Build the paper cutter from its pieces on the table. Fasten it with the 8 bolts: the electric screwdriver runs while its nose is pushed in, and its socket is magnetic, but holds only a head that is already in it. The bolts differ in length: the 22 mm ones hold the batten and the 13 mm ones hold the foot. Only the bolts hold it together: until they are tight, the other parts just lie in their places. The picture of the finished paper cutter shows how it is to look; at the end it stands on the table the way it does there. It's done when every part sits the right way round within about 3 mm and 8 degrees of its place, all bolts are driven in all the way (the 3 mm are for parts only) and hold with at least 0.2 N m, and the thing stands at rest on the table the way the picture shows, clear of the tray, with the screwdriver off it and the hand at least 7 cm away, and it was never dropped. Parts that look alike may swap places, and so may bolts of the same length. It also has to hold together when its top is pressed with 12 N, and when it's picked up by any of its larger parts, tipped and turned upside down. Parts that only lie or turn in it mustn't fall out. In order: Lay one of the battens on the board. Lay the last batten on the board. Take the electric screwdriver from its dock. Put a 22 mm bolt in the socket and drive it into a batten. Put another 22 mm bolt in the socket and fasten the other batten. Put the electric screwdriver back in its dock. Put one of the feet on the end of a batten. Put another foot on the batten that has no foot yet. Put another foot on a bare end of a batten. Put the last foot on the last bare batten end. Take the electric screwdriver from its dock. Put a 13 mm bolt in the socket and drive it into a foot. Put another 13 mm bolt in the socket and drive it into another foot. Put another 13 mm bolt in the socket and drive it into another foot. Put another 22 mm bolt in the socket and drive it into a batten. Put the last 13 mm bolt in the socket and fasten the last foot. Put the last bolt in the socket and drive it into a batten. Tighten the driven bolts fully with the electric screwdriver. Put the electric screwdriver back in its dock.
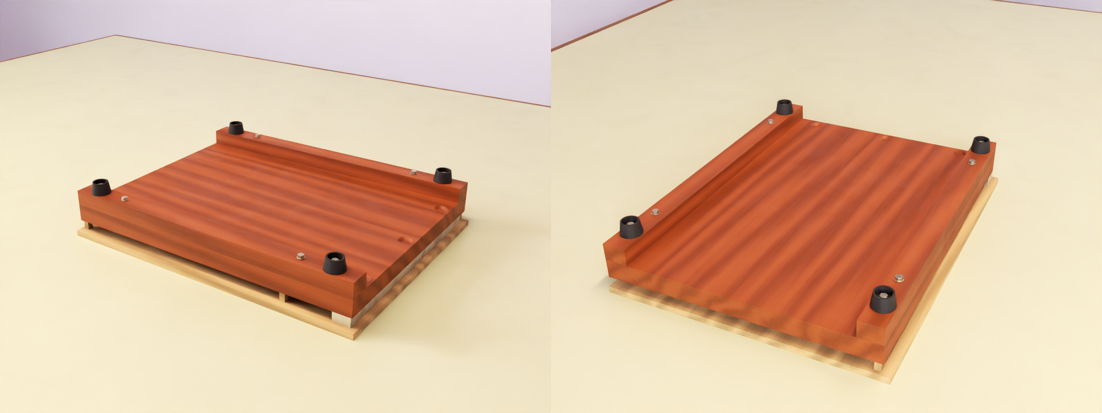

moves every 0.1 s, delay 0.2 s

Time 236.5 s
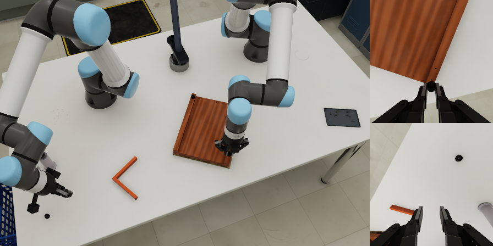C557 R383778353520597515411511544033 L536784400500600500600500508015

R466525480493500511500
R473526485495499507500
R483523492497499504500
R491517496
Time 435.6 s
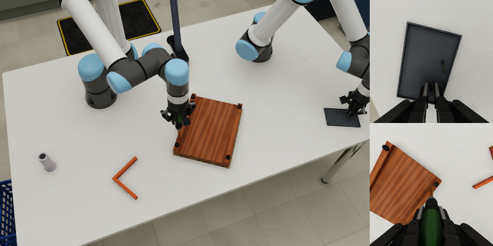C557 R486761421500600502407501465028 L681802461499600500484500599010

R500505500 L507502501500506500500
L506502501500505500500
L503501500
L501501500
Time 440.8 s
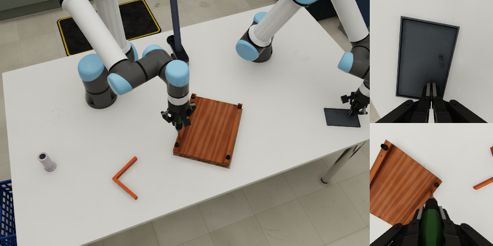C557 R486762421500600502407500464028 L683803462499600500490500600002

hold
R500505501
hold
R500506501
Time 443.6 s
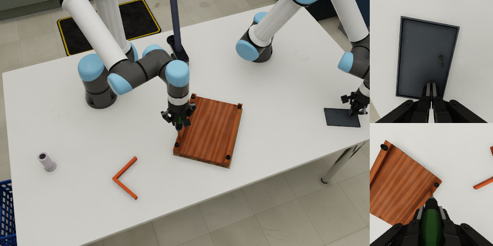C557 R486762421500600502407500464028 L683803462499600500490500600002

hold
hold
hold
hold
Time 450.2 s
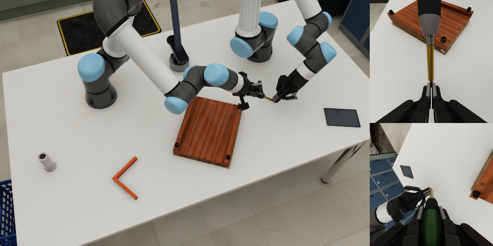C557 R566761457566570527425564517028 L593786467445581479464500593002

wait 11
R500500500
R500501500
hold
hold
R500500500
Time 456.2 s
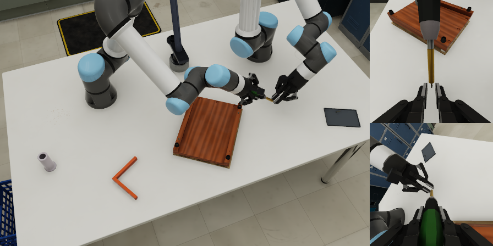C557 R567763457565570528470559425028 L593786467445581479465500593016

R484487488500501503500 L522486503500500499491
R479486480500503506500 L533486503501500496500
R476484472501505509500 L542488502503500493500
R478483468502507513500 L548492500504500491500
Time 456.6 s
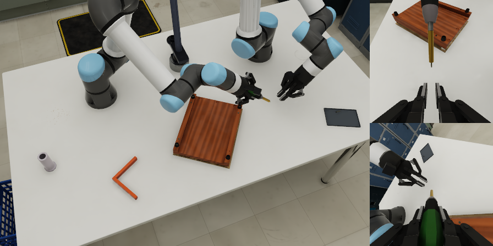C557 R561758453564572527467558425028 L600781469447582479464501593016

R482484466502508516500 L552497499505500488500
R485486467501510517500 L552501499506500486500
R487486469500511517500 L551504498506500485500
R489486469499512518500 L551505497505500485500
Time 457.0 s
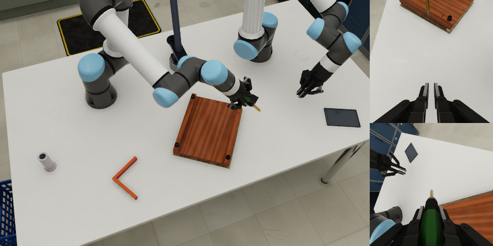C557 R552752439551583523448551431028 L621778469459590484464501593003

R491487470499513519500 L551505496505500484500
R490489469498513518500 L552506496506500484500
R490491468497513517500 L551509497506500485500
R490495468497513516500 L550512498504500487500
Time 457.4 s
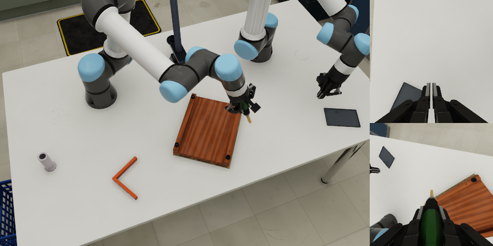C557 R548746426530594514425533443028 L644780468480598492465501594004

R488498469496512515500 L549516498503500489500
R487503467496510514500 L541519497503500492500
R487506467496509512500 L530520496502500494500
R486513471497507508500 L518518497
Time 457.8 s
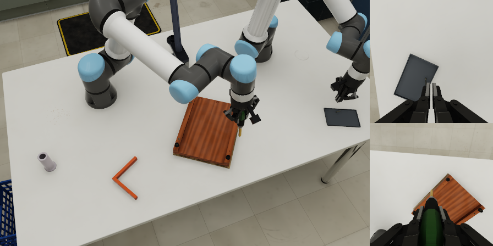C557 R543744412510599506411511457028 L665786467495600498465500594004

R487517477498504504500 L508514498
R491518485499502502500 L502508499
R497513493
R500506499 L500500500
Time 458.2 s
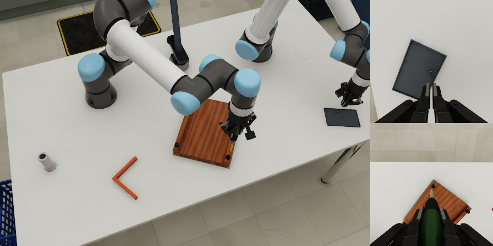C557 R537751400500600502407501464028 L672793466499600499465500594004

hold
R500499500
hold
hold
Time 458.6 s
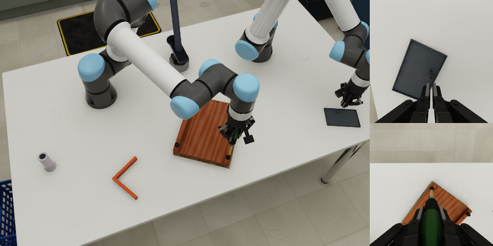C557 R537753399500600502407500464028 L672793466499600499465501594004

hold
hold
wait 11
R500501500
R499504500
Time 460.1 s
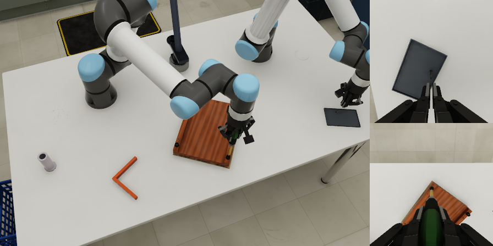C557 R537753399500600502407500464028 L672793466499600499465501594004

R499505500
R500504500
hold
R500500500
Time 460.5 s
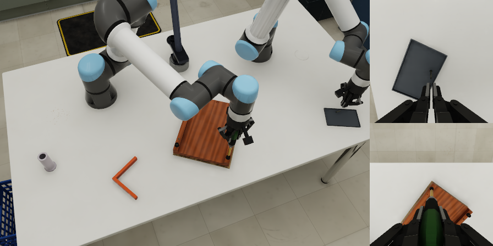C557 R536755399500600502407500464028 L672793466499600499465501594004

hold
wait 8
R500500500
R500501500
R500502500
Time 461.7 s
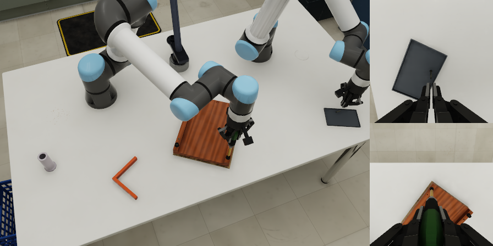C557 R536756399500600502407500464028 L672793466499600499465501594004

R500502500
R500502500
R500502500
R500503500
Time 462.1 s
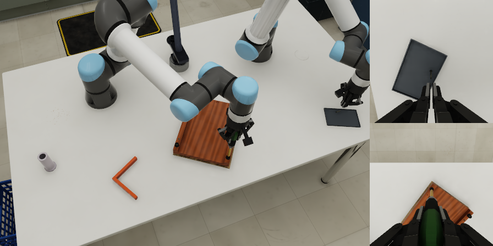C557 R536757399500600502407500464028 L672793466499600499465501594004

R500503500
hold
R500500500
hold
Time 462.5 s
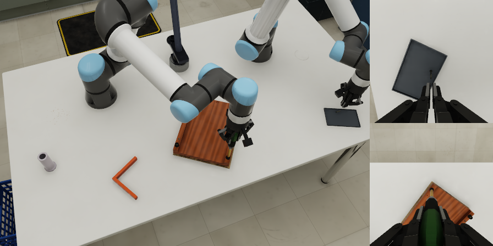C557 R536758399500600502407500464028 L672793466499600499465501594004

hold
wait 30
L499502500
L495509498
L492516496
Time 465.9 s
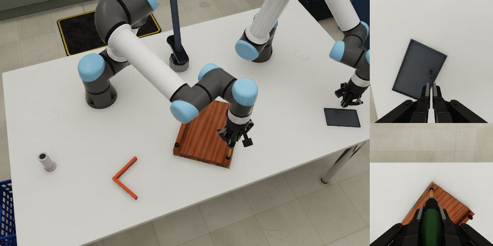C557 R536758399500600502407500464028 L672793466499600499465501594004

L492517496
L495513497
L497509499
L499506500
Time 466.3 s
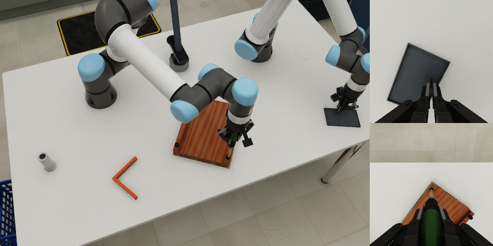C557 R537758399500600502407500464028 L669799465499600499465500594004

L500504500
L500503500
L500502500
L500502500
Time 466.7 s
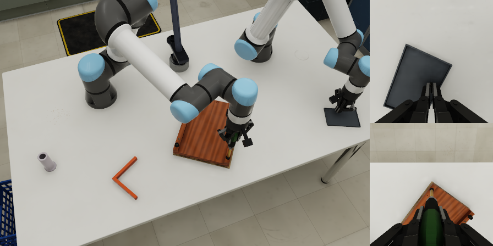C557 R536758399500600502407500464028 L668802465499600499465501594004

hold
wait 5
L500501499
L500501498
L501501497
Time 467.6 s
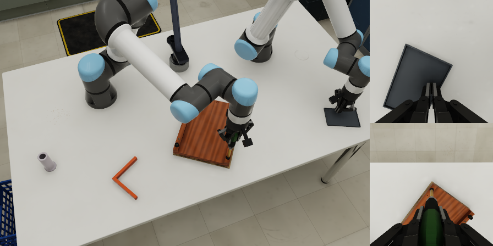C557 R536758399500600502407500464028 L668802465499600499465501594004

L502501496
L502501495
L502501494
L502502495
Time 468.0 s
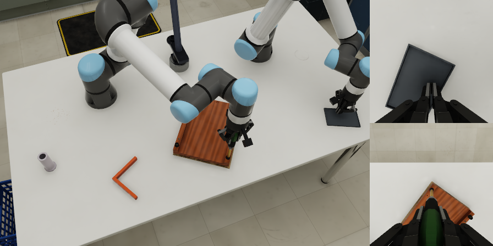C557 R536758399500600502407500464028 L669802463499600499465501594004

L501502497500500500504
L500502498
hold
hold
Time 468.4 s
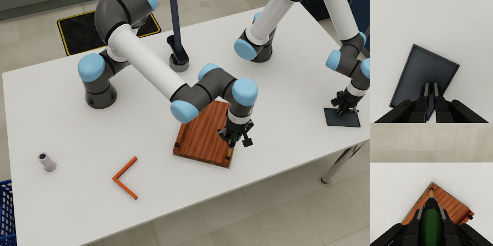C557 R536758399500600502407500464028 L670802461499600499465500594011

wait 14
R500500500
R500503500
R501505500
R500506500
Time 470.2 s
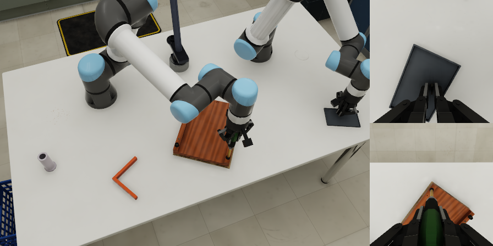C557 R536759399500600502407500464028 L670803461499600499465501594010

R500507500
hold
hold
hold
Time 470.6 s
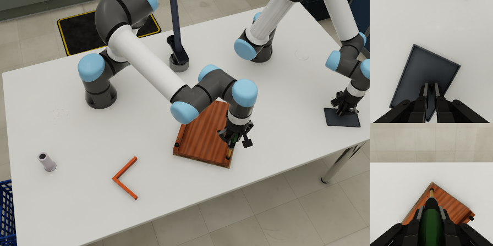C557 R537760399500600502407500464028 L670803461499600499465501594010

hold
hold
hold
R500505501
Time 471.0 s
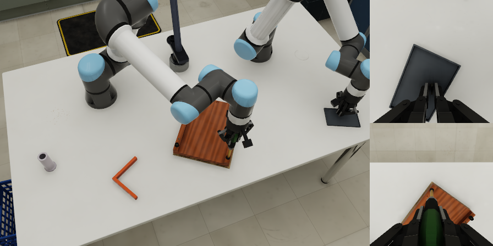C557 R537760399500600502407500464028 L670803461499600499465501594010

L501500500
R500505500 L503500502
R500506500 L506501503
L506502503
